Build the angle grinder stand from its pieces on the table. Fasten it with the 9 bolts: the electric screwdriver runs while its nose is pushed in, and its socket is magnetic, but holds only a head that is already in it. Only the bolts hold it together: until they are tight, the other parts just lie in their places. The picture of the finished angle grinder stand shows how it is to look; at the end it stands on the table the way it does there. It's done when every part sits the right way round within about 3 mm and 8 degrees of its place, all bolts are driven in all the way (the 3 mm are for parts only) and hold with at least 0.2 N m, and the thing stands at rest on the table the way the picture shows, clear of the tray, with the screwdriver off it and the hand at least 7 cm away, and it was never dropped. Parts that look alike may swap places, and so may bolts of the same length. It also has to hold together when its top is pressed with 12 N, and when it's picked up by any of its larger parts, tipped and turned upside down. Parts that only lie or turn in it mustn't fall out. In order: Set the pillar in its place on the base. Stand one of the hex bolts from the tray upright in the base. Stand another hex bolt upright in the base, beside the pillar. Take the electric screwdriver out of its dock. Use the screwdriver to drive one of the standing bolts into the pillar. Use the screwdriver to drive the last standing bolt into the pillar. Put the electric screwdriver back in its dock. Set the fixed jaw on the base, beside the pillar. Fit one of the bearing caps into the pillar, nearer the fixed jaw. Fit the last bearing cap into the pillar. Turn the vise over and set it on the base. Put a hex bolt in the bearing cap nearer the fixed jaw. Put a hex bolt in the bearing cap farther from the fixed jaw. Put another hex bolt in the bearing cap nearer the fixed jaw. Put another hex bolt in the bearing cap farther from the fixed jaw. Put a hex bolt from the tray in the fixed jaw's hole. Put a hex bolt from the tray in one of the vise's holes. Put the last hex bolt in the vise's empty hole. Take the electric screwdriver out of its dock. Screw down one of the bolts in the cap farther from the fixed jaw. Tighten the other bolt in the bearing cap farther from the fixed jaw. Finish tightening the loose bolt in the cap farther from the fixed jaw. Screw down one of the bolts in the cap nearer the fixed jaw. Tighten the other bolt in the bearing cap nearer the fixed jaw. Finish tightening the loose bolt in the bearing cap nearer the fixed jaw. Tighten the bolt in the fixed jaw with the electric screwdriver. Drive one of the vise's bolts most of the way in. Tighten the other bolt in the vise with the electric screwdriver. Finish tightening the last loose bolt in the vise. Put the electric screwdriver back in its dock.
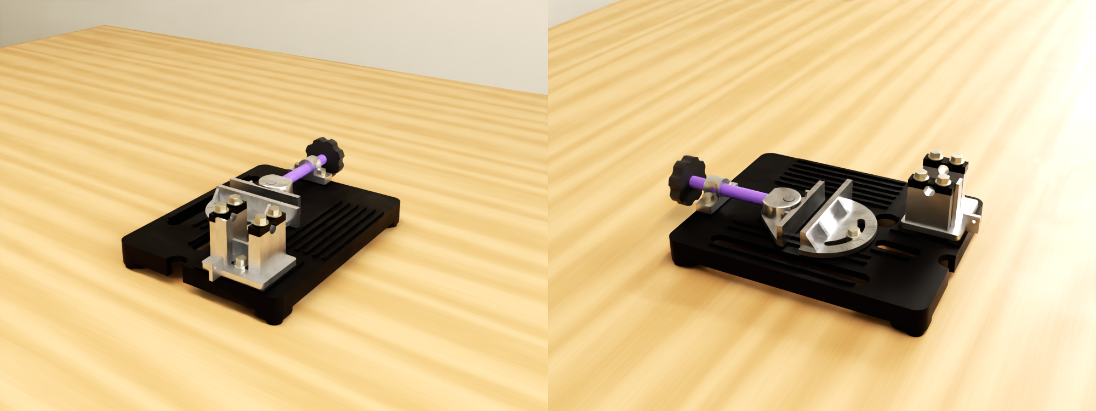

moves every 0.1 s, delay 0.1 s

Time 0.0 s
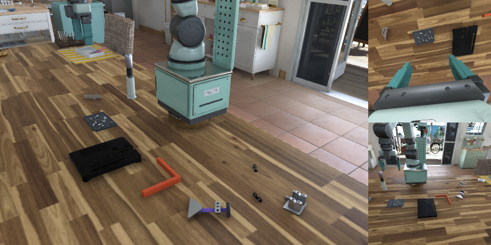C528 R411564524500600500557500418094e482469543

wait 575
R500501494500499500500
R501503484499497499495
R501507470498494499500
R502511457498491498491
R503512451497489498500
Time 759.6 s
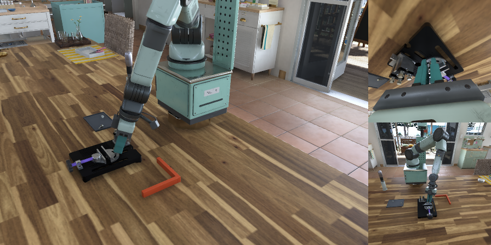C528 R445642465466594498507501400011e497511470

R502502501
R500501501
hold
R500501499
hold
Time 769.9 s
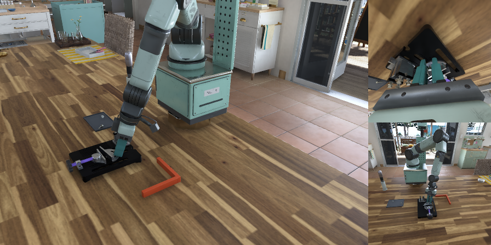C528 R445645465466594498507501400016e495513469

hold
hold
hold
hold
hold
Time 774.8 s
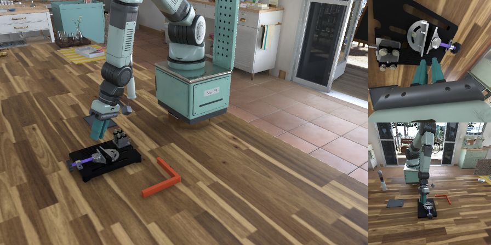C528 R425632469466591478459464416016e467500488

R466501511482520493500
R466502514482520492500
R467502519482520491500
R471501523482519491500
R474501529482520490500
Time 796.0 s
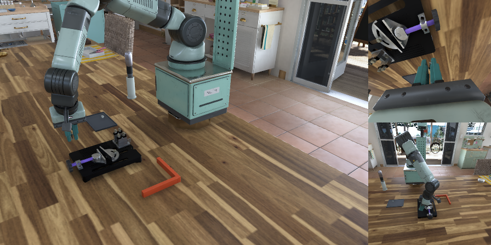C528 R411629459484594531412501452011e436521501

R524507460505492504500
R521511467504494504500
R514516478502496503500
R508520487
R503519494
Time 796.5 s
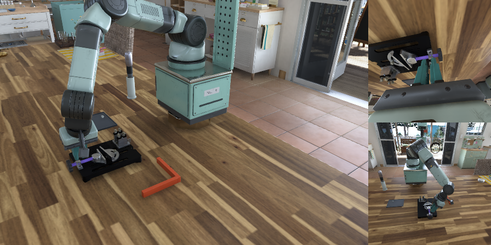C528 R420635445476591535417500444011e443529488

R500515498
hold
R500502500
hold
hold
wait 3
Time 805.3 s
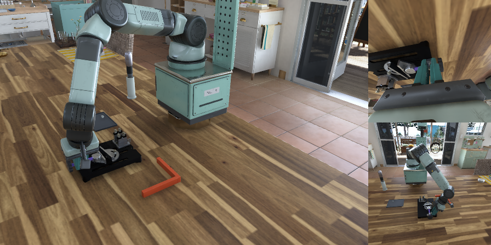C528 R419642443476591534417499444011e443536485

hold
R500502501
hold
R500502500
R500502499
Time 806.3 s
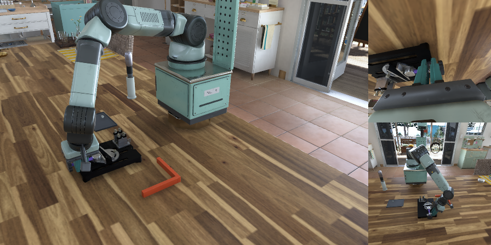C528 R419644444476591534417499444011e443538485

hold
hold
hold
hold
hold
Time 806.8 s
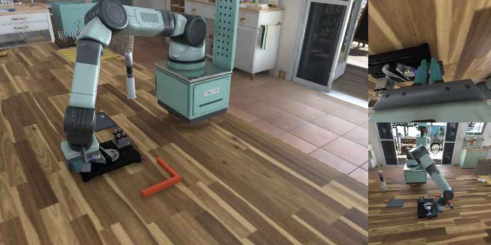C528 R419644444476591534417499444011e443538484

hold
hold
R500501500500500500514
R500501500500500500505
hold
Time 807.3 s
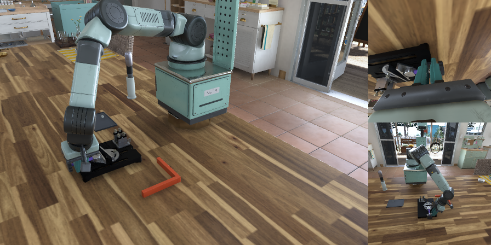C528 R419644444476591535417499444011e443538484

hold
hold
hold
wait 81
R500496500
R501487500
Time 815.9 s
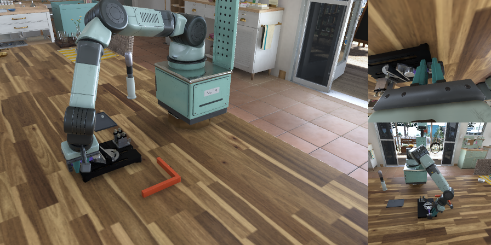C528 R419644444476591534417499444016e443538484

R500479501500498500500
R499475505502496499500
R498480511505491497500
R496489517508484495500e494491510
R494497522511478494500
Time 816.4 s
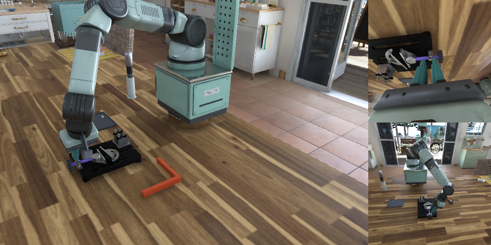C528 R418634448475590536426506433016e442529488

R494501526513476493500
R494503527513476492500
R495504526513476491500e491500509
R495505526513476491500
R495505527514477490500
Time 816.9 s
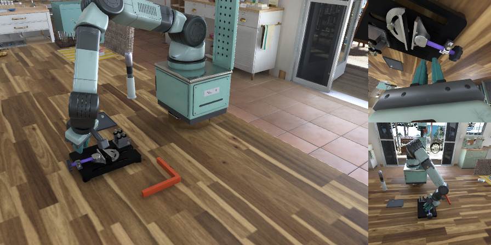C528 R416636461470585544464532413016e439528493

R494503528514478490500
R494503529514478490500
R495503529514478489500
R495504529515478488500e490502511
R496503529514479488500
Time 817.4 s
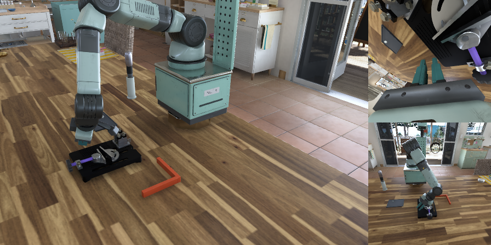C528 R413638476466579552508557418016e435528497

R497503530514479487500
R498502530514480487500
R498503532515480486500
R499503531515480486500
R500502530515481485500e492502510
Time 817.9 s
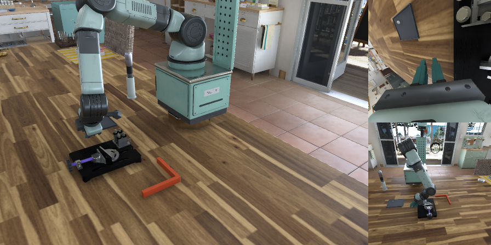C528 R413639493465573558550567446016e432527503

R501501531515481485500
R501500532515481484500
R501499531514482484500
R501500533515482483500
R501500532515482483500e493501512
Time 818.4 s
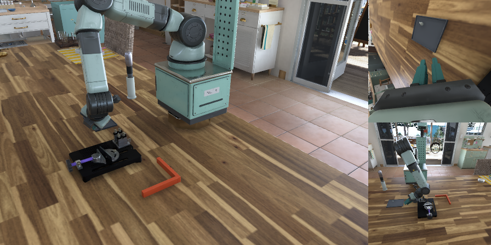C528 R413639507465568564579559481016e429527507

R501500531515483482500
R502500530515484482500
R503500530515484482500
R504501530514484481500
R504502532514485480500e493504512
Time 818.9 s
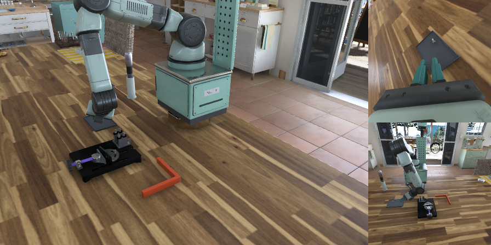C528 R415640525466562570594525523016e426528514

R504502529512487482500
R504501523510489486500
R503500514507493491500
R501500506
hold
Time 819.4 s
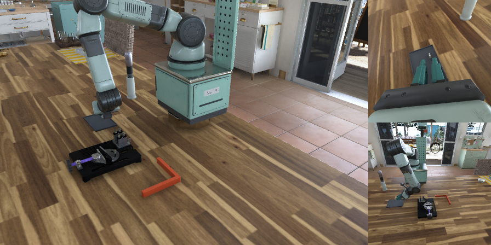C528 R417640535467559574591500540016e424529517

R500500500
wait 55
R498503505500498500500
R494507512500495500500
R492511517500495500500
R492513519500495500500e493510510
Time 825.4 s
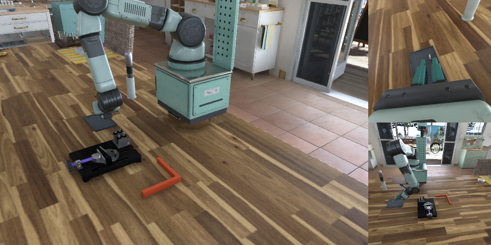C528 R415642538464559573590500544016e423530518

R492513517
R493512515
R494509510
R496506506
hold
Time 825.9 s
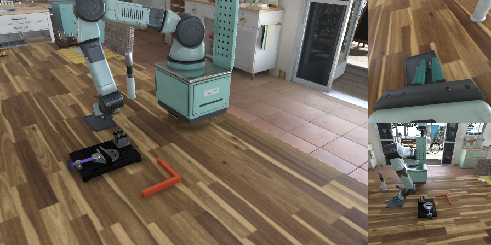C528 R412648546462559571588500547016e420535522

R499501501
hold
hold
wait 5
R500501500500500500484
hold
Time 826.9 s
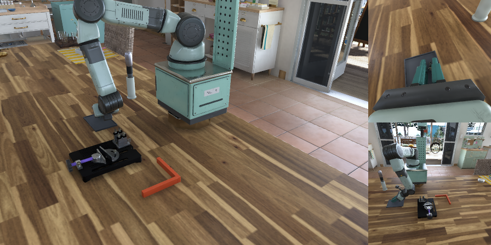C528 R411648546462559571588500547016e420535522

R500500500
hold
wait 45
R500494500
R499485500
R501477498499501498500
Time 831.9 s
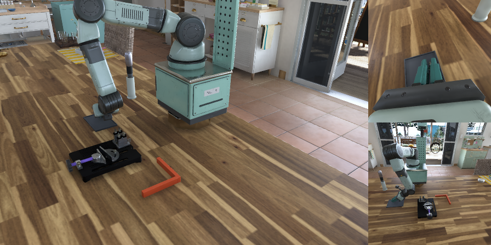C528 R411647546462559571588500547011e421532522

R505473496499502495500
R512476489497504489500e508469514
R519483480495507482500
R523492470491508477500
R524498461488508475500e499490522
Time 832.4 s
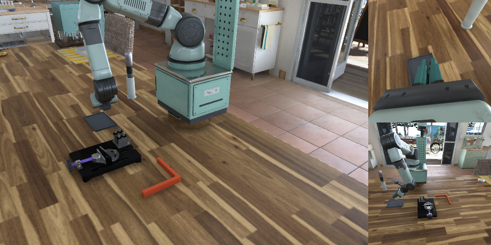C528 R417636540479569569590486541011e424518529

R521503454484507477500
R517505447481506479500
R513506441478504482500e491512520
R509506436476503484500
R504503436476502487500
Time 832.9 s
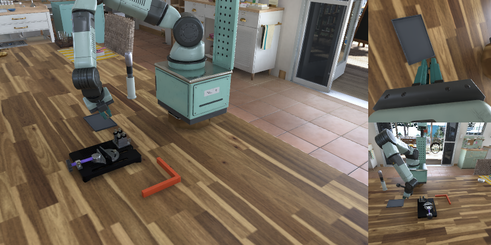C528 R425637516511587547585467541011e422520537

R499499436475502490500
R494495437475501493500e491518514
R490493437475501495500
R486494437475501497500
R483496438475502499500
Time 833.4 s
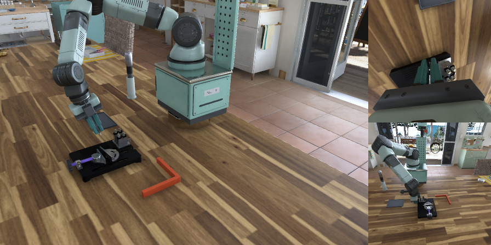C528 R423635480527596502581476553011e417530544

R482497442477502501500
R482497448478502503500e494524502
R485502460483501503500
R490509475489501502500
R495515486494501501500
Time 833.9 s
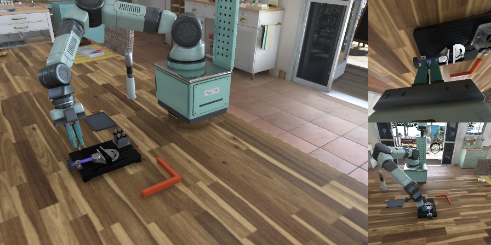C528 R414633457524592470583497556011e415540544

R498518494
R499514499
hold
hold
hold
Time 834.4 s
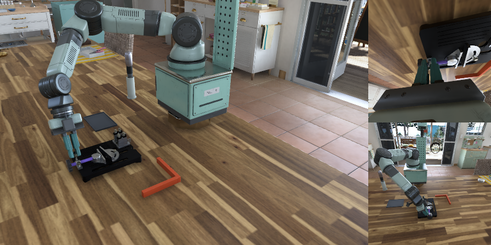C528 R413640453523591465583501556011e414546543

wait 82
R500502501
R499503501
R499503501
R499502500
R500502500
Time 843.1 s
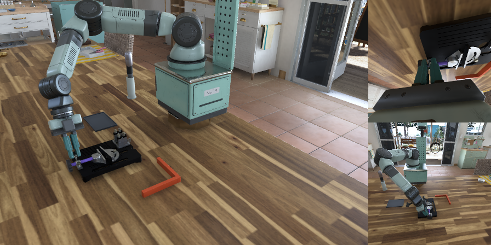C528 R413641453523591465583501556011e414546543

hold
R501501499
hold
R500501500
R499502501
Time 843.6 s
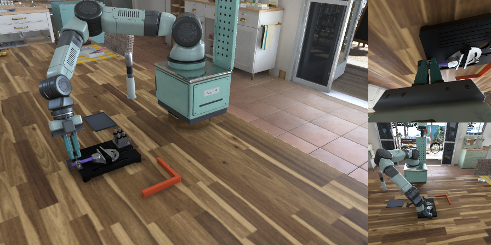C528 R413641453523591465583501556011e414547543

hold
R500501500
R500501500
R500502499
hold
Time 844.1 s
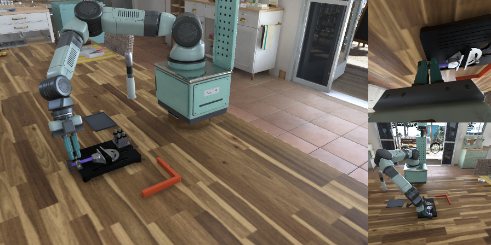C528 R413642453523591465583501556011e414547543

R500500500
hold
hold
hold
hold
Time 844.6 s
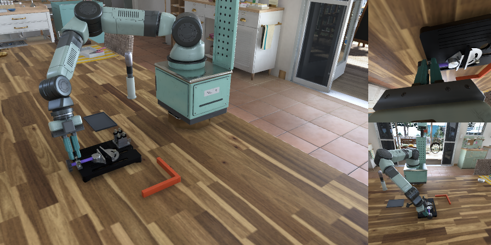C528 R413642453523591465583501556011e414547543

hold
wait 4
R499501499
hold
R501502500
R502502501
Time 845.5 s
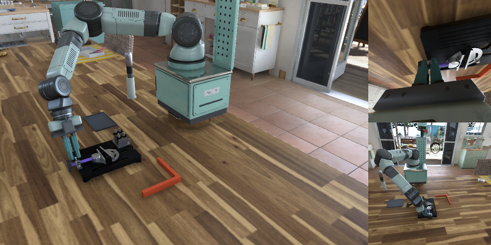C528 R412642453523591465583501556011e414547542

R500501502
R498500501
R499500499
R501501499
R501502501
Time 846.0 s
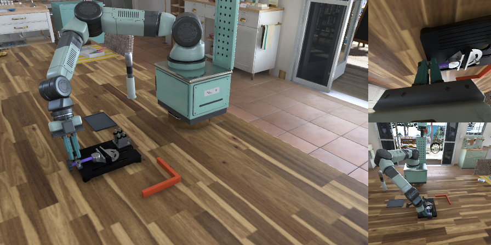C528 R412642453523591465583501556011e414547542

hold
R500502500
hold
hold
hold
